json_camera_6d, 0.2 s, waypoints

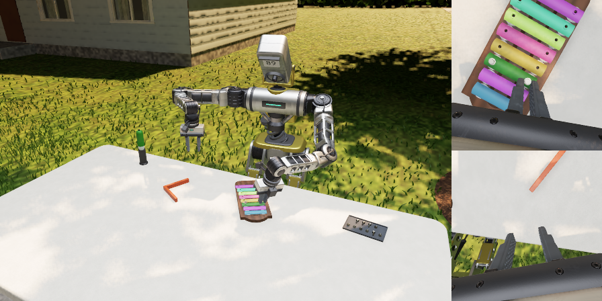R -156 -9 1611, 2 90 43, -100 -1 7, 40. L 156 208 1394, -18 71 68, 94 -9 34, 11. Base. Camera 835, -2 -90 -43
{"right": {"position": [-0.156, -0.009, 1.611], "rotation": [-0.067, 0.426, -0.902, -0.998, -0.011, 0.069], "gripper": 0.040}, "left": {"position": [0.156, 0.208, 1.394], "rotation": [-0.300, -0.700, 0.648, 0.938, -0.091, 0.336], "gripper": 0.011}, "base": [0.000, 0.000, 0.000]}

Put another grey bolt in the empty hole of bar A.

{"right": {"position": [-0.157, -0.009, 1.611], "rotation": [-0.067, 0.426, -0.902, -0.998, -0.011, 0.069], "gripper": 0.040}, "left": {"position": [0.156, 0.210, 1.395], "rotation": [-0.300, -0.700, 0.648, 0.938, -0.092, 0.335], "gripper": 0.008}, "base": [0.000, 0.000, 0.000]}
